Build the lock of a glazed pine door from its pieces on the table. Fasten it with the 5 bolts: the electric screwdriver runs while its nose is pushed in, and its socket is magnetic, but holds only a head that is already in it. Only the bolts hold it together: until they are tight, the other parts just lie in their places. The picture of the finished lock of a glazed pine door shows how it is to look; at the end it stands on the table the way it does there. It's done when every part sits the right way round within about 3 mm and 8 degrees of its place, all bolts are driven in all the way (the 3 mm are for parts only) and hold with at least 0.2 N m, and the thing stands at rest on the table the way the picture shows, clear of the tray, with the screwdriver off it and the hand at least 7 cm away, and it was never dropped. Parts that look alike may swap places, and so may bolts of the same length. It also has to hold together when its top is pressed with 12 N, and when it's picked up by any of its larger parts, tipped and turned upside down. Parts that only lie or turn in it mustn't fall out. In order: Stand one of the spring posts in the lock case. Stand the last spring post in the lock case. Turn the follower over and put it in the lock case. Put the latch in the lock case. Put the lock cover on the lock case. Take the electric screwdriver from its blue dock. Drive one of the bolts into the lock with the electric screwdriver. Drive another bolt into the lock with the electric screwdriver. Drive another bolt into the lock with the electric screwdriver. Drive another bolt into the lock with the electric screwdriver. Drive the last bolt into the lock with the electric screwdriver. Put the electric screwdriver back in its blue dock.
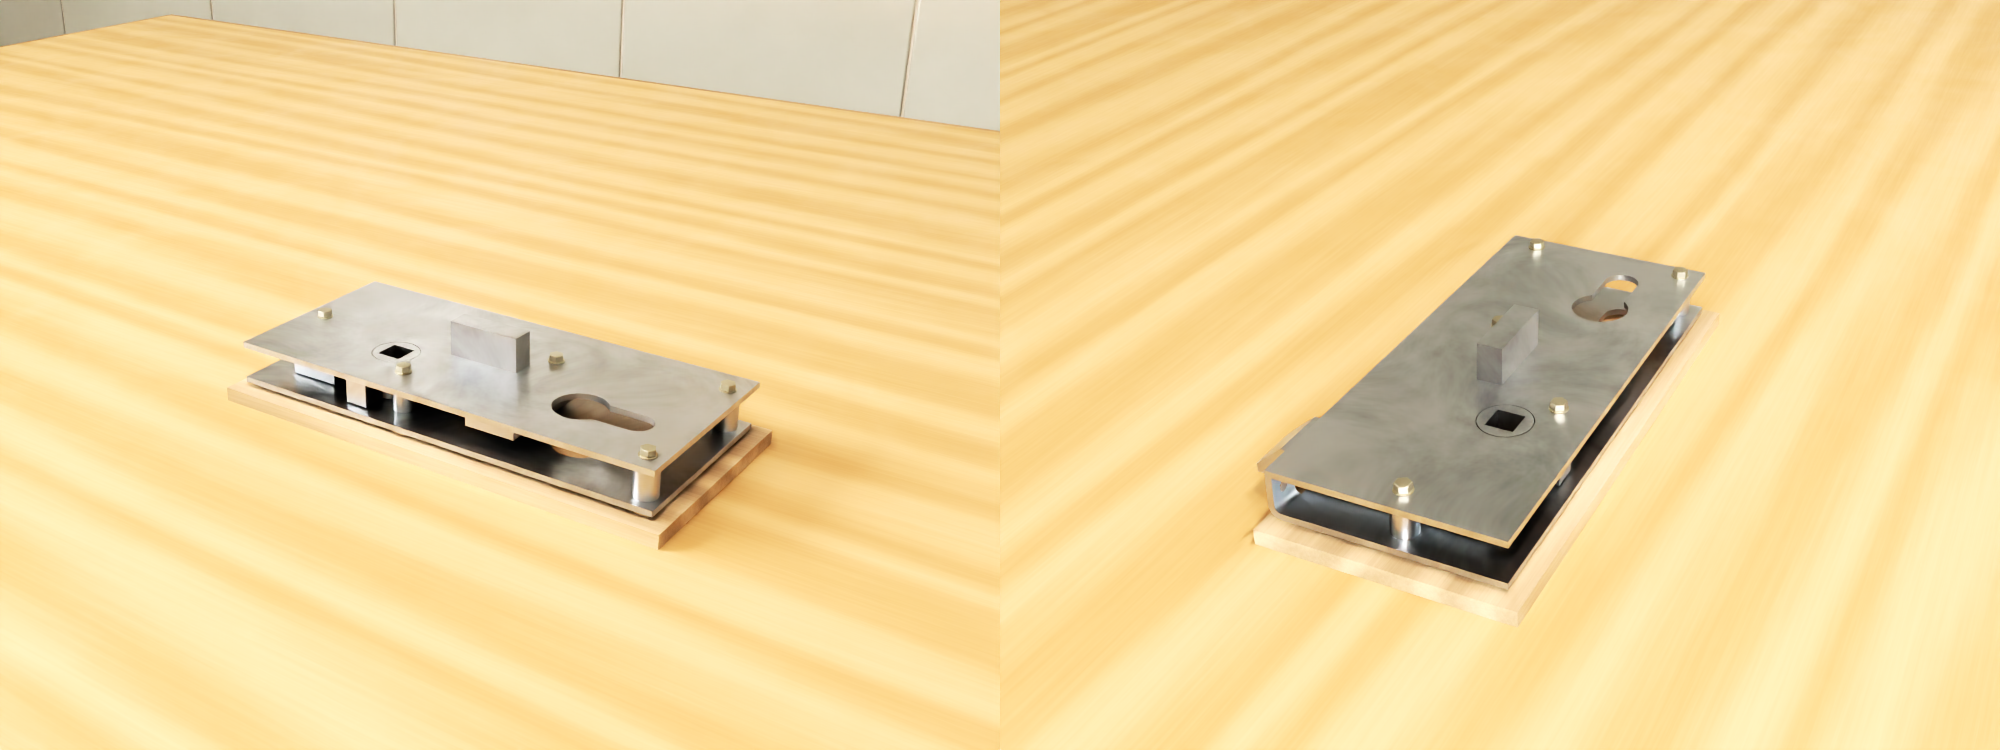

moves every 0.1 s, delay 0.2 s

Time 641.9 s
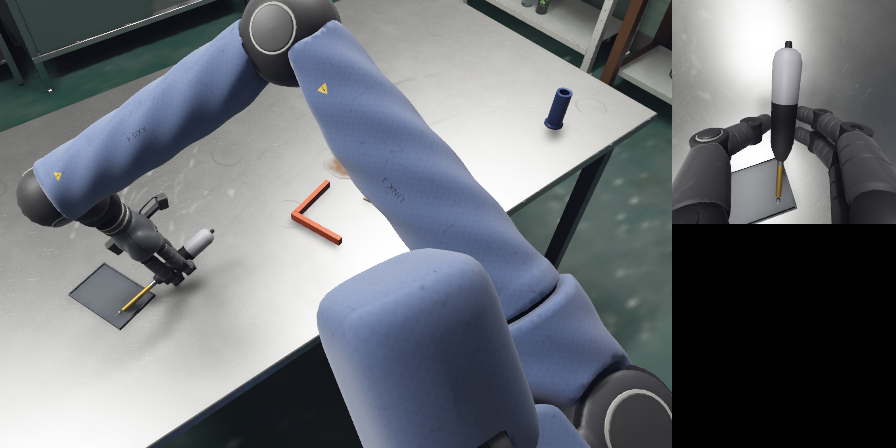C549 R420728429532592523558499419027t500474676i515523677m485523677e487591407

hold
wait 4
R498498497
R496498496
R495498495
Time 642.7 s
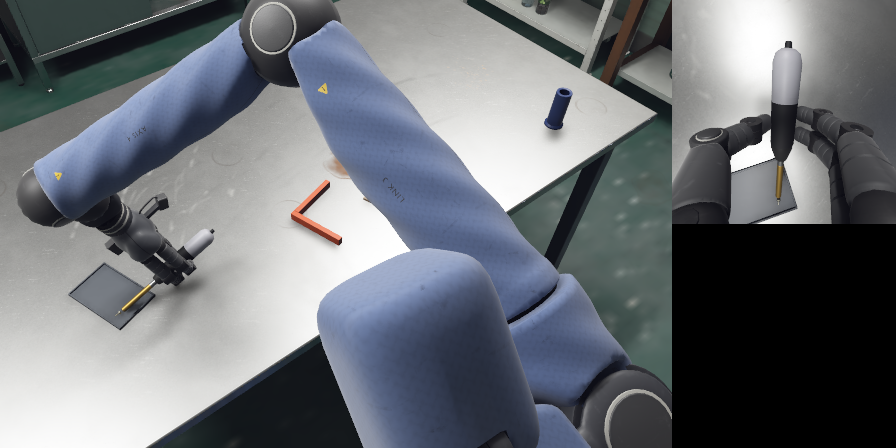C549 R420728429532592523558500419027t500474676i515523677m485523677e487591407

R495498496
R494498495
R494498494
R497498492501504500500
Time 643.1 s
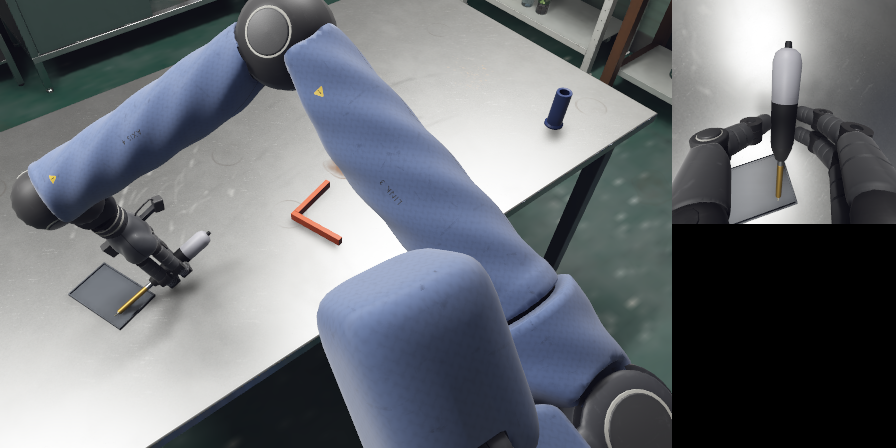C549 R418728428532592523558500419027t500474676i515523677m485523677e485592406

R501498490501508500500t500529488
R504498485500512500500e498506502
R507498481500517500500
R508498479500520500500e497501498
